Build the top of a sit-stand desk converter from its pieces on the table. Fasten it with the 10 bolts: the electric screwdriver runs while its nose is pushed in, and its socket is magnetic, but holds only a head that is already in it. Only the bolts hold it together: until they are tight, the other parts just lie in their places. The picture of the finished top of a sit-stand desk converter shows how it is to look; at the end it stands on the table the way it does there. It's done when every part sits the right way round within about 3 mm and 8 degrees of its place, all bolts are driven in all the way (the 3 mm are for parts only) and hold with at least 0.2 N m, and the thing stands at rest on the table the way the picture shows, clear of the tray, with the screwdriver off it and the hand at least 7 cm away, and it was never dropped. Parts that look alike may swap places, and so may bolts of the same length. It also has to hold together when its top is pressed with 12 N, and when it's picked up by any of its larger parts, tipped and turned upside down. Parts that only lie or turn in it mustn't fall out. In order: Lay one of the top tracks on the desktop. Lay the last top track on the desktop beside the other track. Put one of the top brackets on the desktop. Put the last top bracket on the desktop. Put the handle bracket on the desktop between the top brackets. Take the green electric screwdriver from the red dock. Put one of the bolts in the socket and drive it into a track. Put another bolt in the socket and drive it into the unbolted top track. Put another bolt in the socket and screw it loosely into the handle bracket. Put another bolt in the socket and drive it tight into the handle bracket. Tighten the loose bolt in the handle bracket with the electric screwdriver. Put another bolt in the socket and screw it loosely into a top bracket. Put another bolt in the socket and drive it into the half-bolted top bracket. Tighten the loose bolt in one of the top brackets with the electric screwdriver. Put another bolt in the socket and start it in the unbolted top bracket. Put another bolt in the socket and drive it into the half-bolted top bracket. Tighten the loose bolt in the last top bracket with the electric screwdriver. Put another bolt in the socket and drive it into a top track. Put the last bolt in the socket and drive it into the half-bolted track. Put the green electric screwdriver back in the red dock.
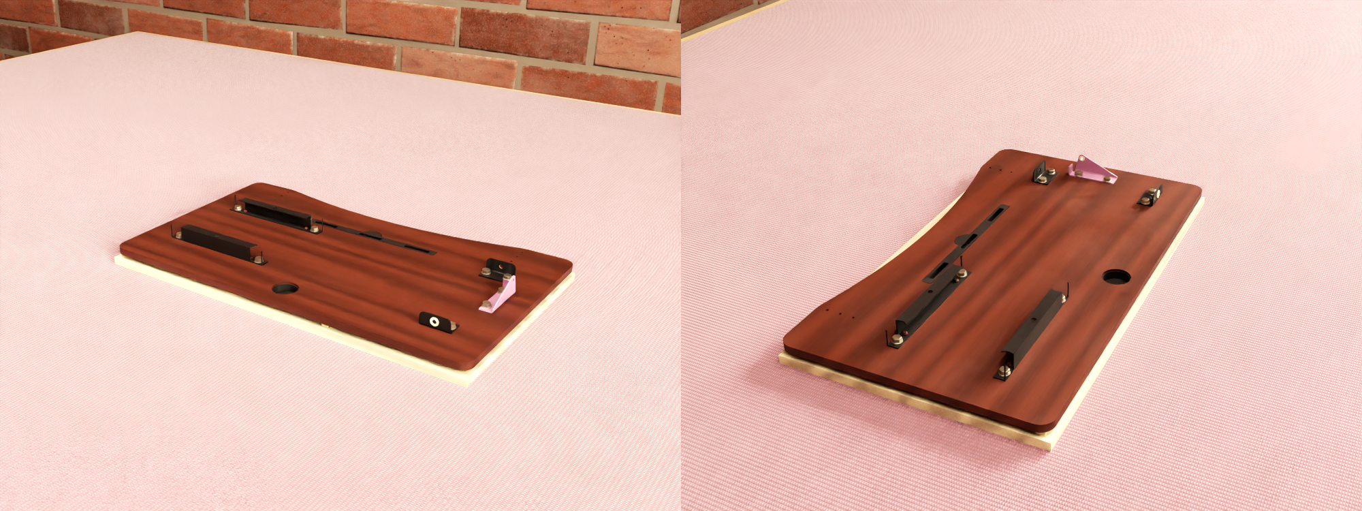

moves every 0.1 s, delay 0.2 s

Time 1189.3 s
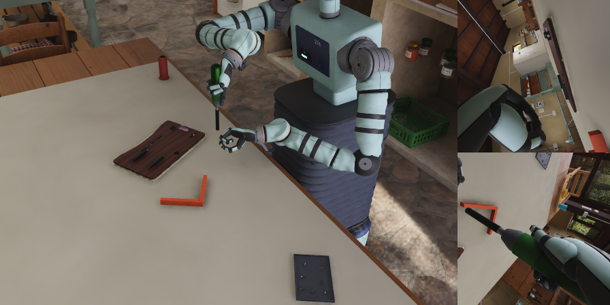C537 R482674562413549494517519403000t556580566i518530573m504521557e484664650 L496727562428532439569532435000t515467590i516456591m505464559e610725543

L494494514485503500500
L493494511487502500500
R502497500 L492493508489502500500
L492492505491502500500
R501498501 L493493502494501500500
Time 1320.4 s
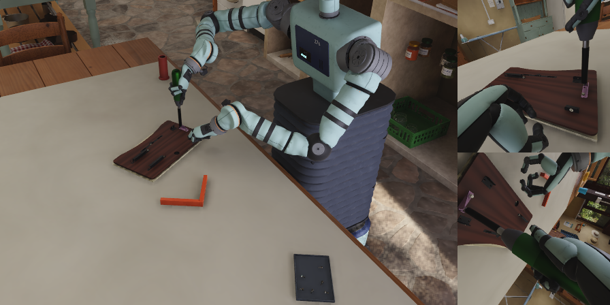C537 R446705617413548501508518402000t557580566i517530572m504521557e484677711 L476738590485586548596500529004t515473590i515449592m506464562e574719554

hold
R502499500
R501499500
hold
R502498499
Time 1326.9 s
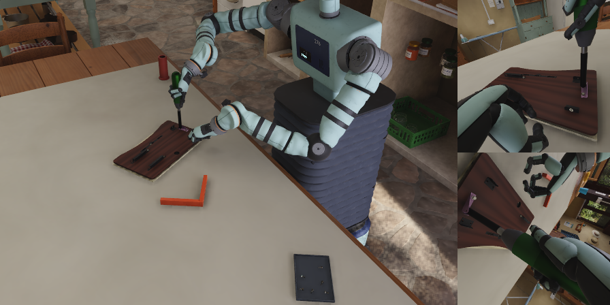C537 R446707617413549501508518402000t557580566i517529571m504521557e485679711 L476738590485586548596500529004t515473590i515449592m506464562e574719554

R500497498
hold
R504497499
R504497501
R500497501
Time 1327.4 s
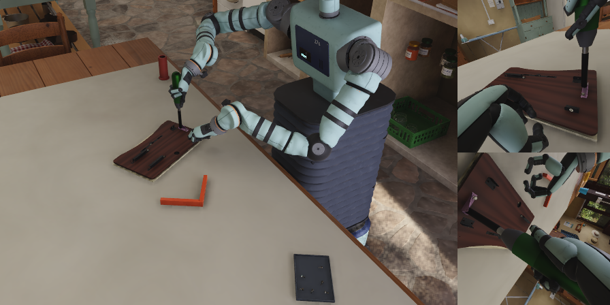C537 R446707617413548501508518402000t557579566i517529571m504521557e485679711 L476738590485586548596500529004t515473590i515449592m506464562e574719554

R499498500
R502498499
hold
R501498501
hold
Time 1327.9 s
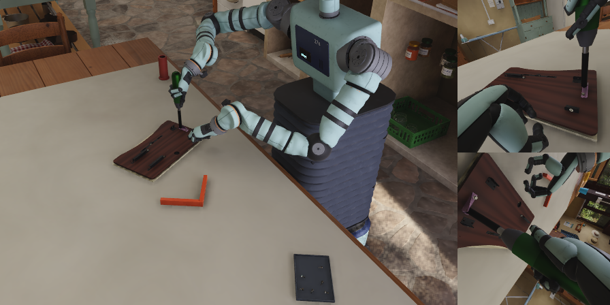C537 R446707617413548501508518402000t557580566i517529571m504521557e485679711 L476738590485586548596500529004t515473590i515449592m506464562e574719554

R502498498
hold
R502498502
hold
R501498500
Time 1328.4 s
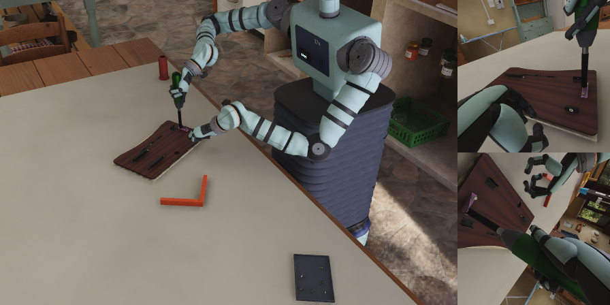C537 R446707617413548502508518402000t557579566i517529571m504521557e485679711 L476738590485586548596500529004t515473590i515449592m506464562e574719554

R501499498
hold
hold
hold
hold
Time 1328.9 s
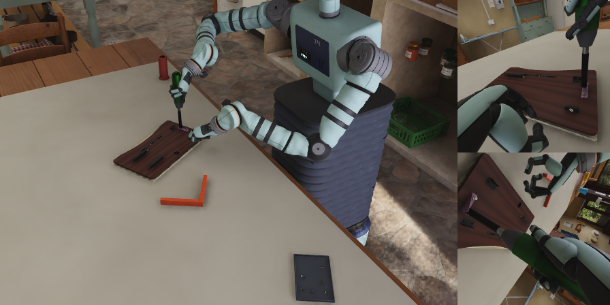C537 R446708617413549501508518402000t557580566i517529571m504521557e485679711 L476738590485586548596500529004t515473590i515449592m506464562e574719554

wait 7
R501499500
R501500500
R501501500
R501502500
hold
hold
R501501499
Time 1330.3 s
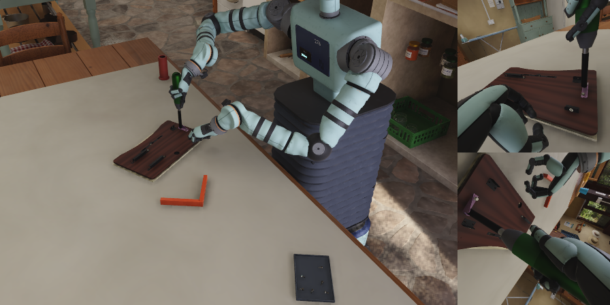C537 R446708617413549502508518402000t557580566i517529571m504521557e485679711 L476738590485586548596500529004t515473590i515449592m506464562e574719554

hold
Ri500498493
hold
hold
R501501500
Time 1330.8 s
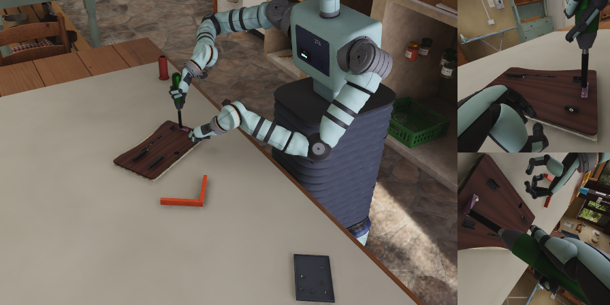C537 R446708617413549502508518402000t557580566i517529571m504521556e485679711 L476738590485586548596500529004t515473590i515449592m506464562e574719554

hold
hold
hold
R501501500
hold
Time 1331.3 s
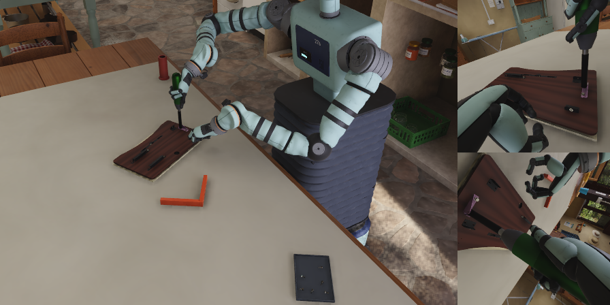C537 R446709617413549502508518402000t557580566i517529571m504521556e485680711 L476738590485586548596500529004t515473590i515449592m506464562e574719554

hold
hold
R501501500
hold
R501501499501500501500
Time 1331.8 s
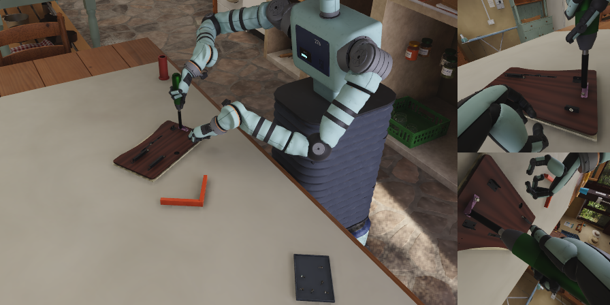C537 R446709617413549501508518402000t557580566i517529571m504521556e485680711 L476738590485586548596500529004t515473590i515449592m506464562e574719554

hold
R501500500
hold
hold
hold
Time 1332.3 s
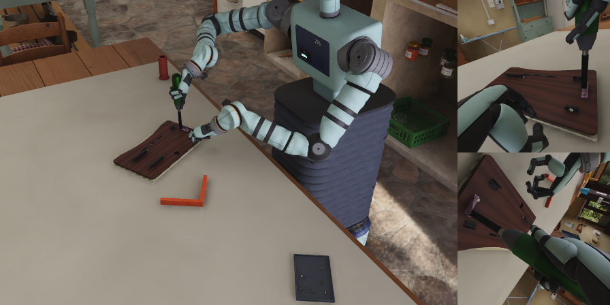C537 R446709617413549502508518402000t557580566i517529571m504521556e485680711 L476738590485586549596500529004t515473590i515449592m506464562e574719554

hold
hold
hold
hold
hold
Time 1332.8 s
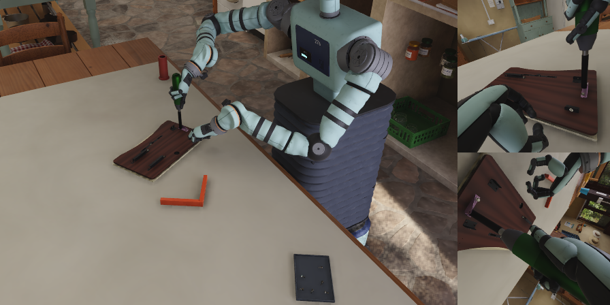C537 R446709617413549502508518402000t557579566i517530571m504521557e485680711 L476738590485586549596500529004t515473590i515449592m506464562e574719554

hold
hold
hold
hold
hold
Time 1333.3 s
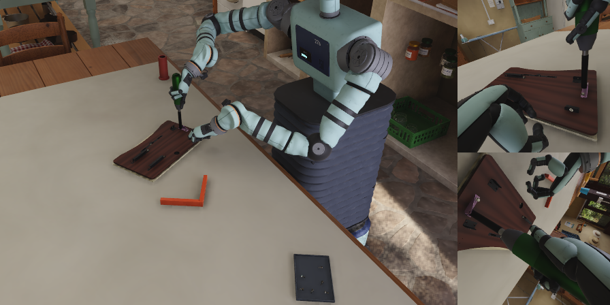C537 R446709617413549502508518402000t557579566i517530571m504521557e485680711 L476738590485586548596500529004t515473590i515449592m506464562e574719554

hold
hold
R501496500
R500446499
R500389499
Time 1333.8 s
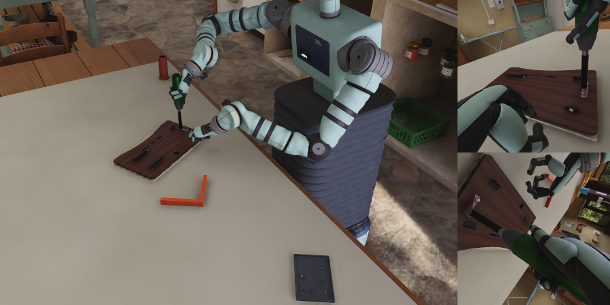C537 R446709617413549502508518402000t557579566i517530571m504521557e485680711 L476738590485586548596500529004t515473590i515449592m506464562e574719554

R503445499
R504549499
R501567500
R501526501
R502499500
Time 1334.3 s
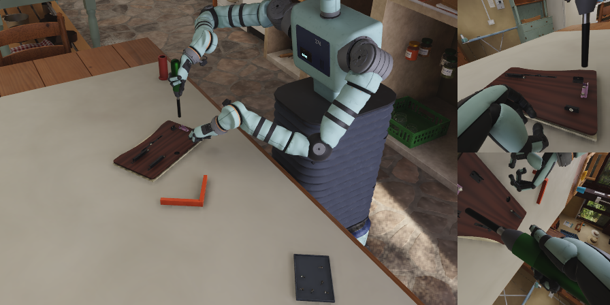C537 R446700617413549502508519402000t557579566i517529571m504521557e483672711 L476738590485586549596500529004t515473590i515449592m506464562e574719554

hold
L503498499
R502498500
hold
hold
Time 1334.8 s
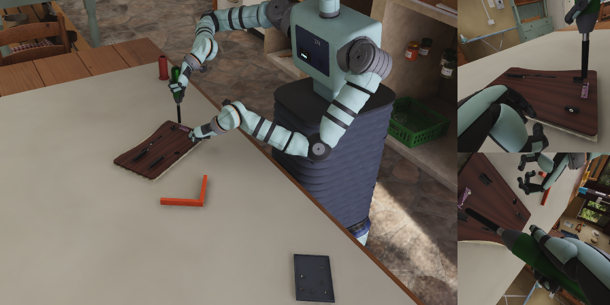C537 R445702617412548502508519402000t557579566i517529571m504521557e484676711 L476738590485586548596500529004t515473590i515449592m506464562e574719554

hold
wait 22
R503498499500501500500
R504498499500502500500e498500496
R506497499499503499500
R507497498499505499500
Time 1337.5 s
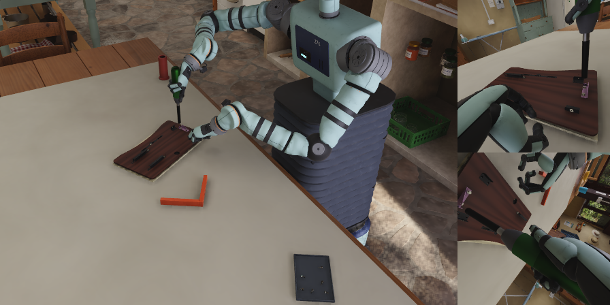C537 R445702617412548502507519402000t557579566i517529571m504521557e484677711 L476738590485586548596500529004t515473590i515449592m506464562e574719554

R508498498500506500500
R509498497500507500500
R509498497500507500500
R509498498500506500500
R508497498500506500500
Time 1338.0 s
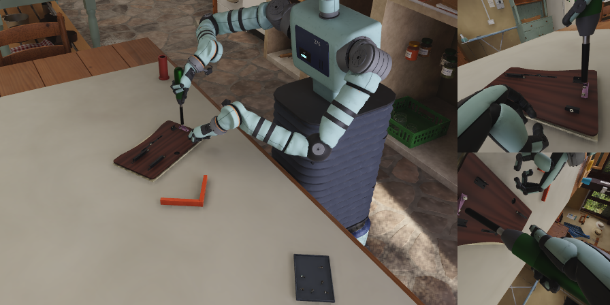C537 R448702616413548510498518402000t557579566i517529571m504521557e483679707 L476738590485586548596500529004t515473590i515449592m506464562e574719554

R506497498500505499500
R505498499
R503498500500501500500
R502498500500501500500
hold
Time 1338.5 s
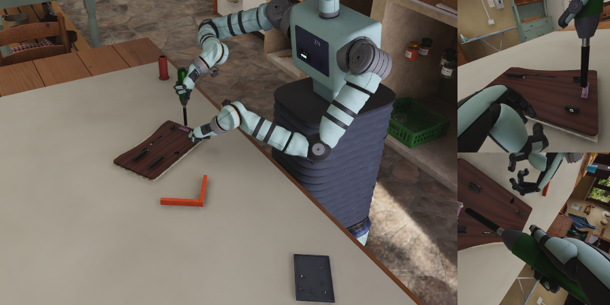C537 R452702616414549518489518402000t557579566i517529571m504521557e483682702 L476738590485586548596500529004t515473590i515449592m506464562e574719554

hold
hold
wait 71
R502501500
R502505500
R502505499
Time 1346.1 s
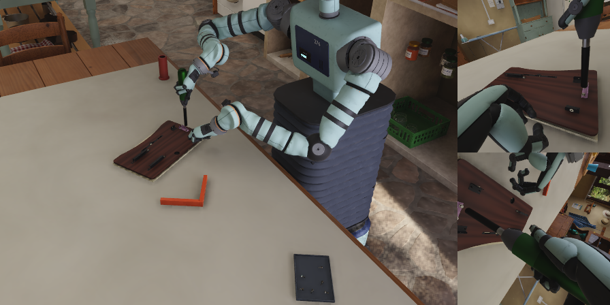C537 R452703616415548519489518402000t557579566i517529571m504521557e483683702 L476738590485586548596500529004t515473590i515449592m506464562e574719554

R502503499
R502501500
R502499500
hold
hold
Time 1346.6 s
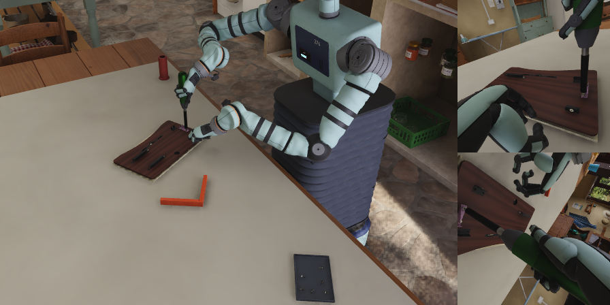C537 R452706616415548519489518402000t557579566i517529571m504521557e484684702 L476738590485586548596500529004t515473590i515449592m506464562e574719554

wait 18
R502498500
R502500500
hold
R502500500
hold
R501499500
hold
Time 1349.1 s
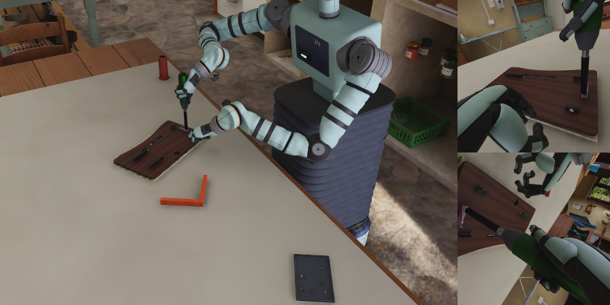C537 R452707616415548519489518402000t557579566i517529571m504521557e484685702 L476738590485586548596500529004t515473590i515449592m506464562e574719554

R502498500
hold
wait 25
R502498499
hold
R502498500
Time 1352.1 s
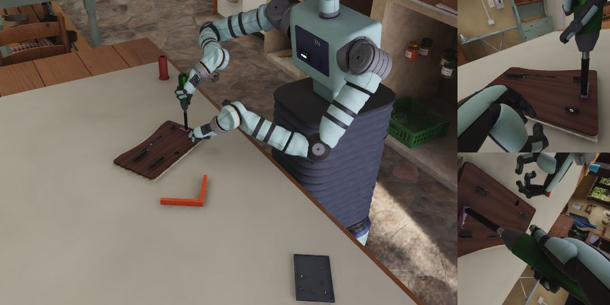C537 R452707616415548519489518402000t557579566i517529571m504521557e484685702 L476738590485586548596500529004t515473590i515449592m506464562e574719554

hold
hold
hold
R501498500
hold
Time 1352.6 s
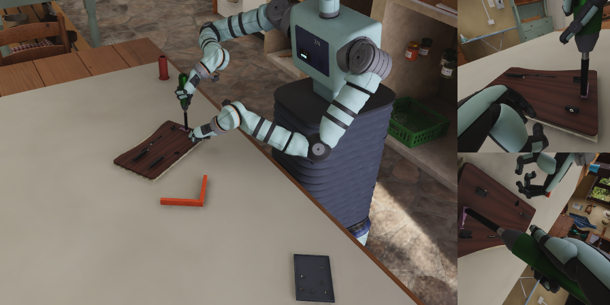C537 R452707616415548519489518402000t557579566i517529571m504521557e484685702 L476738590485586548596500529004t515473590i515449592m506464562e574719554

hold
R502499500
hold
hold
R501499500
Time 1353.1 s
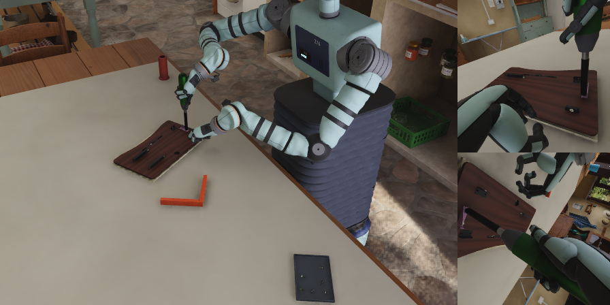C537 R452707616415549519489518402000t557579566i517529571m504521557e484685702 L476738590485586548596500529004t515473590i515449592m506464562e574719554

hold
hold
R501500500
hold
hold
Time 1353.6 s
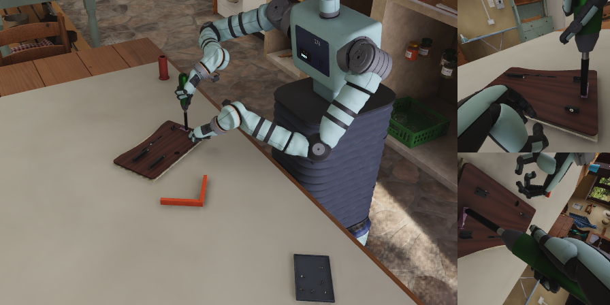C537 R452707616415549519489518402000t557579566i517529571m504521556e484685702 L476738590485586549596500529004t515473590i515449592m506464562e574719554

R501500500
R501501500
R501501500
R501502500
hold
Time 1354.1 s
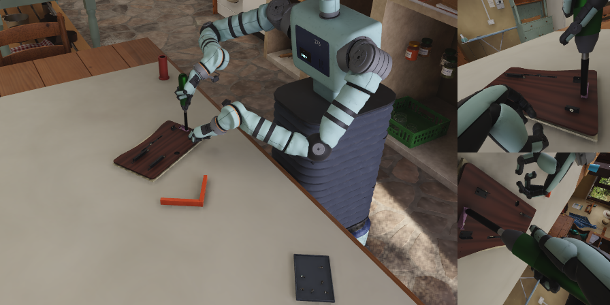C537 R452708616415549519489518402000t557579566i517529571m504521556e484685702 L476738590485586549596500529004t515473590i515449592m506464562e574719554

hold
R501502501
hold
hold
R501500500
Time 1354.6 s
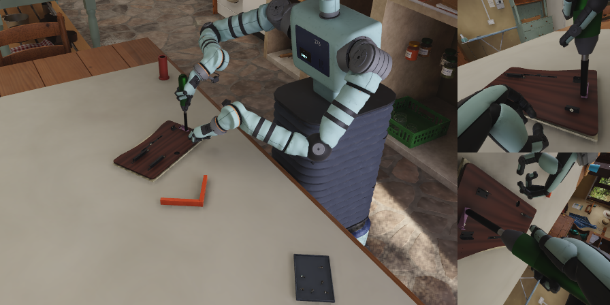C537 R452708616415549519489517402000t557579566i517529571m504521556e484686702 L476738590485586549596500529004t515473590i515449592m506464562e574719554

hold
R501501500
hold
hold
hold
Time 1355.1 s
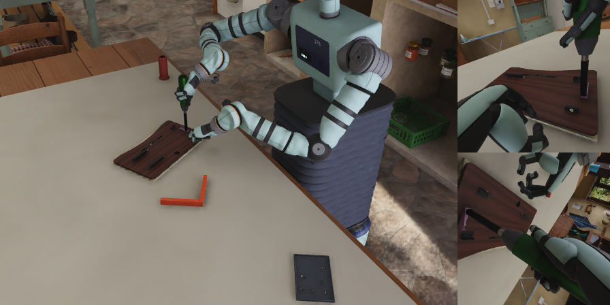C537 R452709616415549519489517402000t557579566i517529571m504521556e484686702 L476738590485586549596500529004t515473590i515449592m506464562e574719554

R501501500
hold
hold
hold
hold
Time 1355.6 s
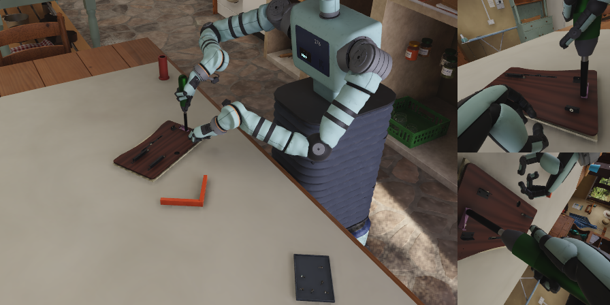C537 R452709616415549519489518402000t557579566i517529571m504521556e484686702 L476738590485586548596500529004t515473590i515449592m506464562e574719554

R501501500
hold
hold
hold
hold
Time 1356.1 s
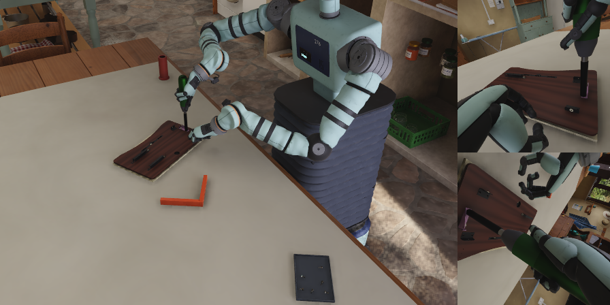C537 R452709616415549518489518402000t557579566i517530572m504521557e484686703 L476738590485586548596500529004t515473590i515449592m506464562e574719554

hold
hold
hold
hold
hold
